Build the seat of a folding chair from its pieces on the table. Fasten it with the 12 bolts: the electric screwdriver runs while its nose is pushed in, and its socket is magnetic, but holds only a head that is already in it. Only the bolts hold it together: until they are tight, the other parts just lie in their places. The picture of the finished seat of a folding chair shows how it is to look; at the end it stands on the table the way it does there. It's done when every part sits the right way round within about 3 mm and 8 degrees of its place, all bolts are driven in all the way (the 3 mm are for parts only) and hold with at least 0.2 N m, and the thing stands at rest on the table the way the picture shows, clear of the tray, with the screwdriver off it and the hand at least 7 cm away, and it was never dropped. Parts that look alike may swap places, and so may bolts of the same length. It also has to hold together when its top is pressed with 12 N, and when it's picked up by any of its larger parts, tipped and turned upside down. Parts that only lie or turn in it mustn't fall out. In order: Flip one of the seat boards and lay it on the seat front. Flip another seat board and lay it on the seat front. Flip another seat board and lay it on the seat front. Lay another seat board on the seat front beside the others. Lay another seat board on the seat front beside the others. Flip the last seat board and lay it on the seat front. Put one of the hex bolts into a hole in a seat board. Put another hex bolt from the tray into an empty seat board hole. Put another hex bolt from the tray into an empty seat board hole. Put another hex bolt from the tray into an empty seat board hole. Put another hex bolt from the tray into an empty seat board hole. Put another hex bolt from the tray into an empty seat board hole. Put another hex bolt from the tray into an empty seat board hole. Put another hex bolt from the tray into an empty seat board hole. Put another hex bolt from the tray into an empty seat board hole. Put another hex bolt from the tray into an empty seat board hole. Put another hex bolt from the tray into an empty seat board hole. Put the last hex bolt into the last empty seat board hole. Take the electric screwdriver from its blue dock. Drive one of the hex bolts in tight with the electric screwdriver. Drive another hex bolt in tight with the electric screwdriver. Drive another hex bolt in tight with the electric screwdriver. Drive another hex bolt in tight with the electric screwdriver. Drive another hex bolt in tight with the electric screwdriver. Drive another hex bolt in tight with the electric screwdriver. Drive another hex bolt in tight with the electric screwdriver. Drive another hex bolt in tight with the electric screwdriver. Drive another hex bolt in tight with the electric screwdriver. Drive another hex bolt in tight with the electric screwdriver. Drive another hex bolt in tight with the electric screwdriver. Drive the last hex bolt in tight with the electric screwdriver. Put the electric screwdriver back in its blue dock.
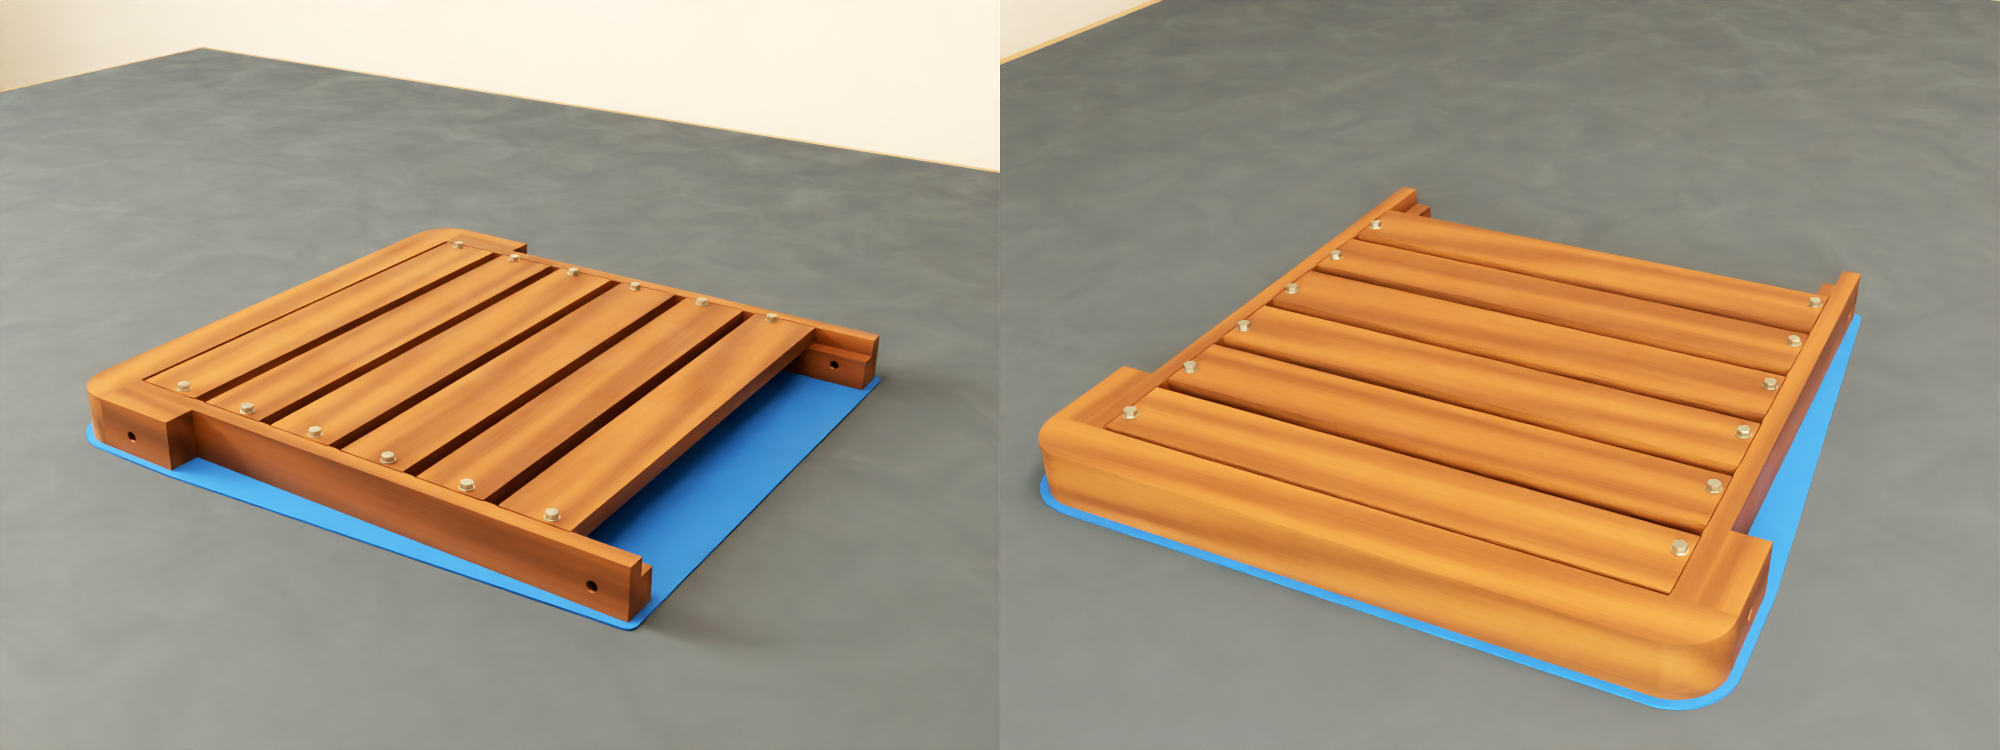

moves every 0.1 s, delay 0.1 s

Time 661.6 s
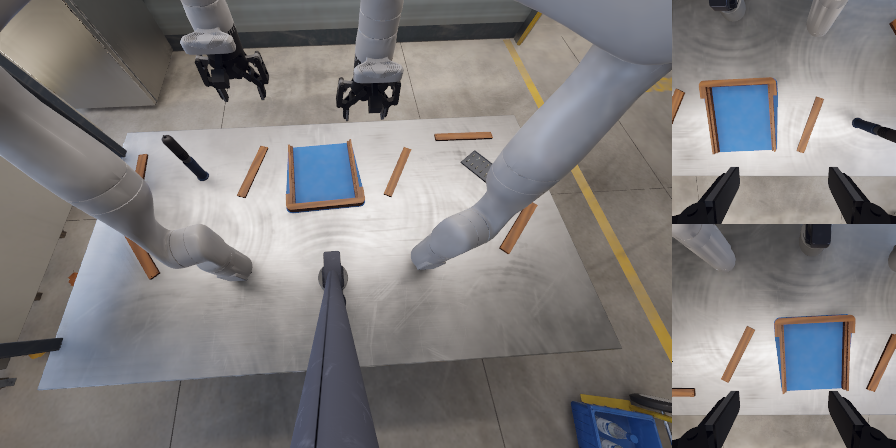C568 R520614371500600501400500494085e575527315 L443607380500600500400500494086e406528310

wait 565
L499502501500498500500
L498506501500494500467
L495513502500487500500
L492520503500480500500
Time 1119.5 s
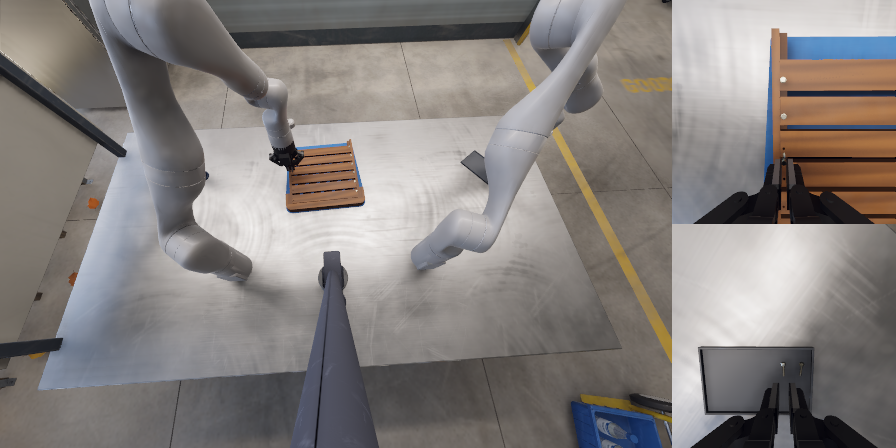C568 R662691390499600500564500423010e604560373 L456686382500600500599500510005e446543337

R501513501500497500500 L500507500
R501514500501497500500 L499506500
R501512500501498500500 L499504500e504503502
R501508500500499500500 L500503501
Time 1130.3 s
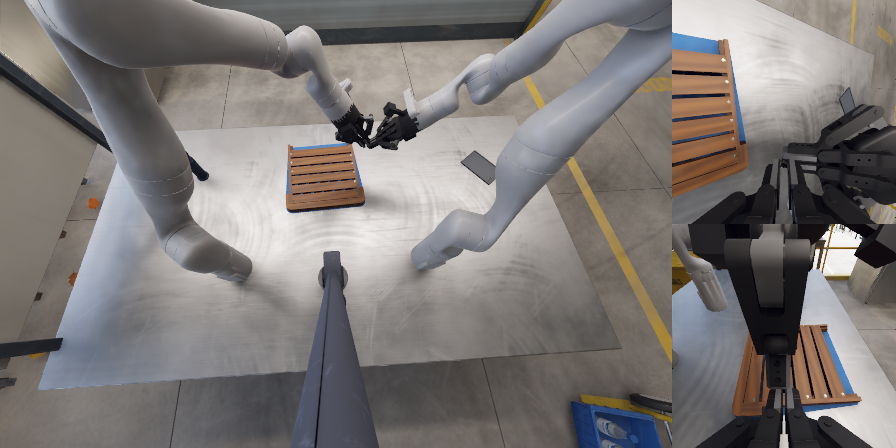C568 R530650381424565495494500600002e593534339 L523646379554584502584446505006e440536326

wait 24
R500500500500500500514
R500500500500500500504
hold
hold
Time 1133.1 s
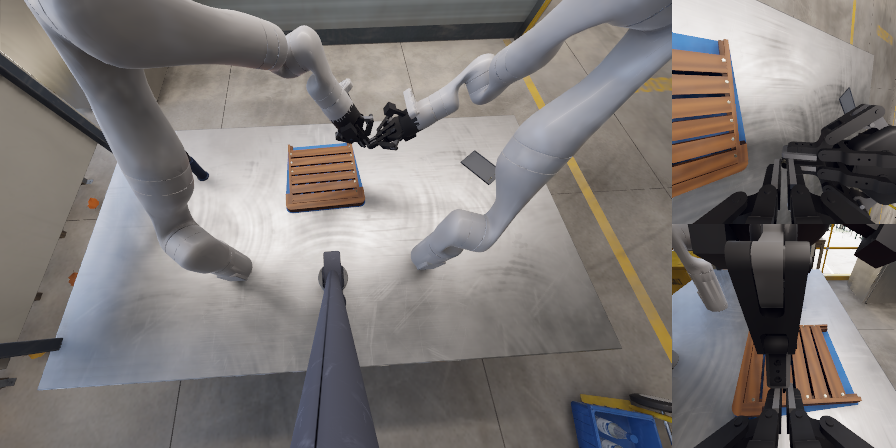C568 R530650381424565495494500600020e593534339 L523646379554584502584446505006e440536326

hold
R505497501
R513495501499501500500
R525495502496504498500 L496502499500500501500
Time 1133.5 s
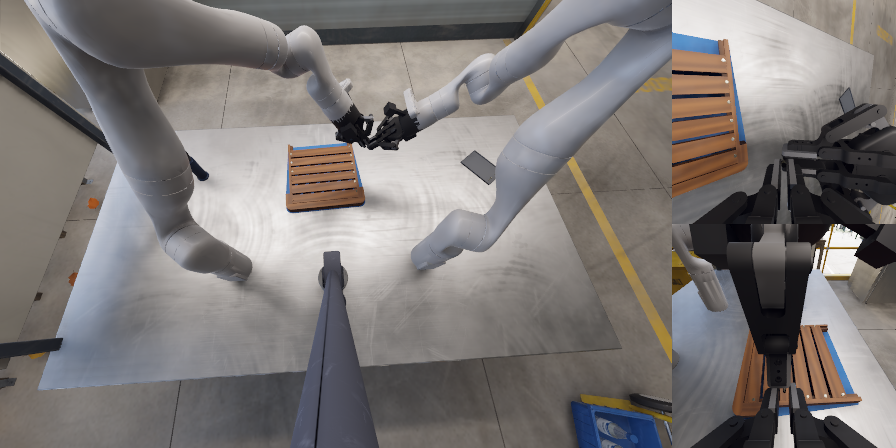C568 R531649381424565495494500600010e593534338 L523646379554584502584446505006e440536326

R534498501492508496500 L489506499500500503500
R542505501488513493500 L478512498500500505500
R544512499484517491500 L466518496499499508500
R545515499482519490500 L457523495499499510500
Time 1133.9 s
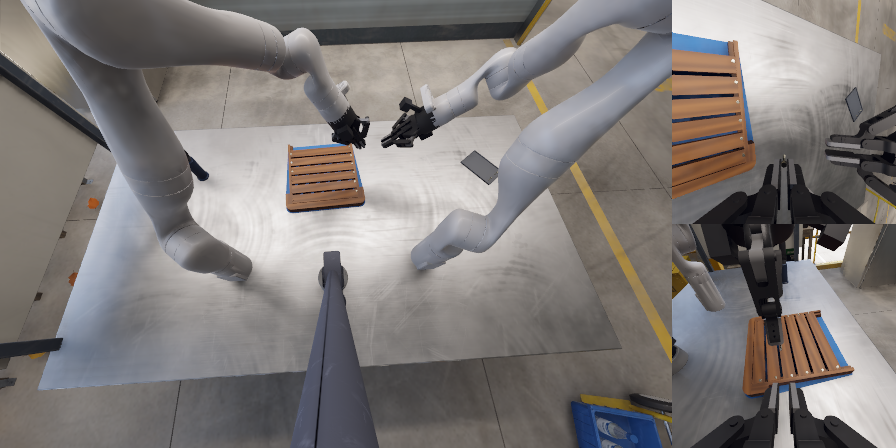C568 R546650381428570497510514599010e595533334 L517650378549587502587451505006e439535325

R545516498482519489500 L453524496499499511500e502499495
R545517499482520489500 L452525496499499512500
R544517500483521490500e498502507 L453525494499499512500
R545517500484522490500 L453525494499499513500
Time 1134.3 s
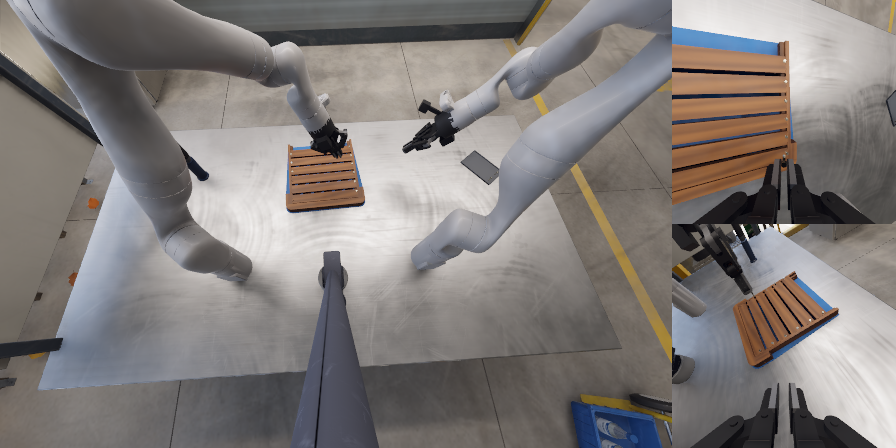C568 R565656381438579498541535584010e595534336 L497660376535594502594465507006e439534323

R545517499485522489500 L453525495499499513500
R546517499486522489500 L454526494499499512500
R545516499487523489500 L455526494499499512500
R546515499487523489500 L455526496499499512500
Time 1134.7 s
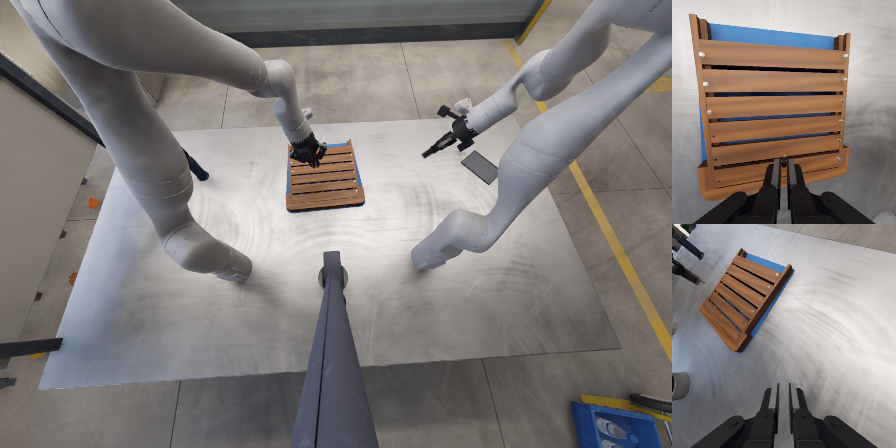C568 R585663380450586498570542557010e596535339 L477671373518598501598482510006e441535325

R545515498488523490500 L457525497499499512500
R544516498489524490500 L463525498499499510500
R544516500491525490500 L473523498500500507500
R545516500492525490500 L484519499500500505500
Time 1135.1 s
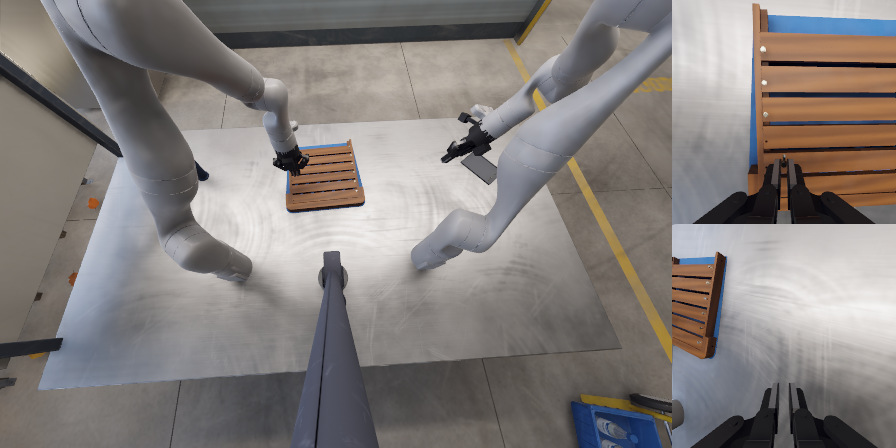C568 R604669380462592499590538521010e597538344 L460682372503600499599497511006e445539330

R547515500492525489500 L493513499
R546515499492525489500e499510519 L499506500
R545515499493525490500
R545516499495526490500 L501500500
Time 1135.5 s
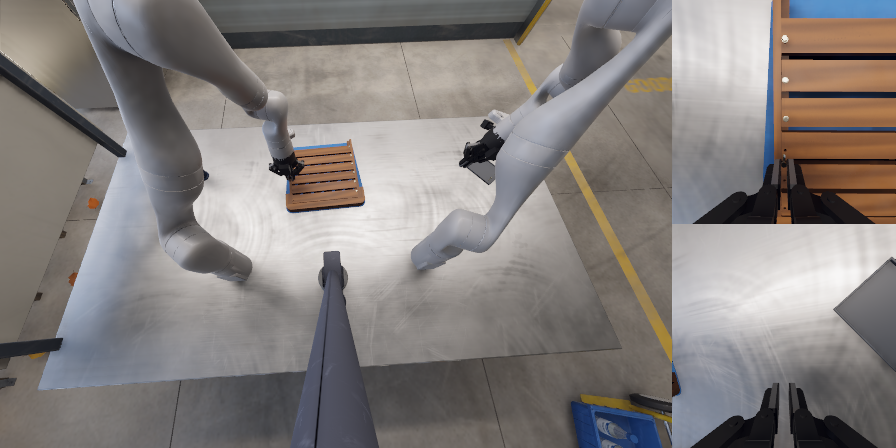C568 R623676379475597499595524482010e598542351 L457686372500600499599500511006e447540332

R546515500496526490500
R545515498497526490500
R545515498498527490500
R542516498498525491500
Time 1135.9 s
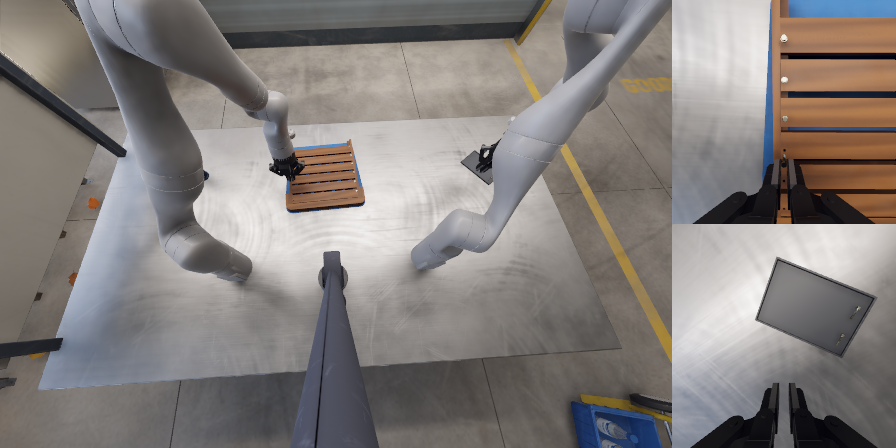C568 R643682379489599501583510445010e601547359 L457686372500600499599500511006e447540332

R537517498498521492500e505518522
R526515499498515494500
R514512500499508496500
R505507500500503498500
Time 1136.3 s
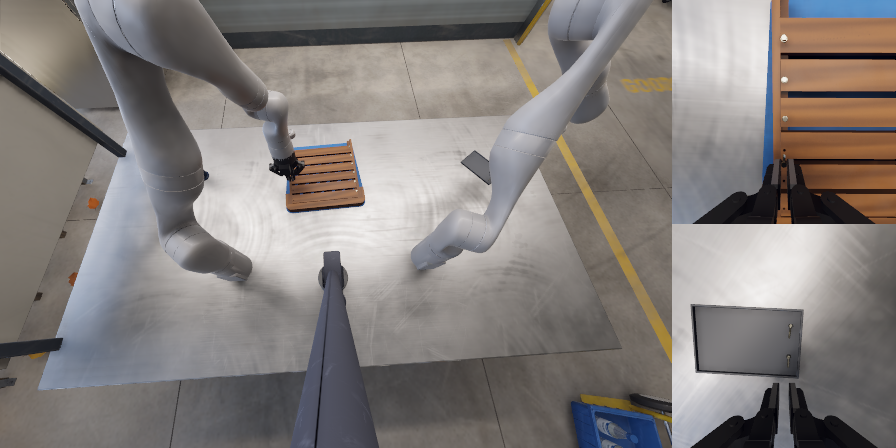C568 R657689379498600500565501424010e604554366 L457686372500600499599500511006e447540332

hold
hold
hold
hold
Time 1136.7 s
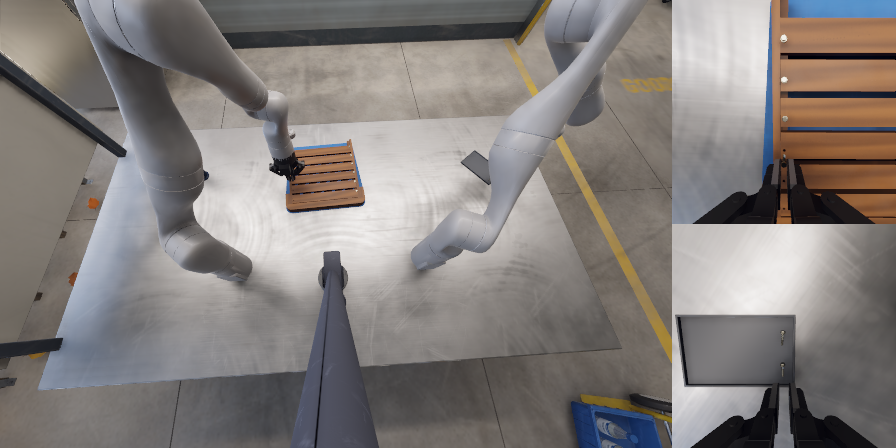C568 R657690378499600500564500423010e604554367 L457686372500600499599500511006e447540332

hold
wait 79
R500502500499500499503
R500508502496500497503 L500503501
R499515503492500495503 L500506501
